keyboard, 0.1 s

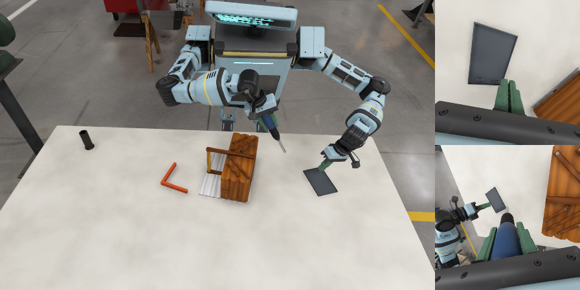R 201 728 817, 47 88 -3, -88 47 4, 34. L 453 965 804, -36 93 1, -89 -34 -31, 2. Base. Camera 1823, 0 71 70, 100 0 0

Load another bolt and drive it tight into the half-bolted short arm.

R> d15 f11 w9 l3 x33 L> r3 w4 i3 q7 j1 x2
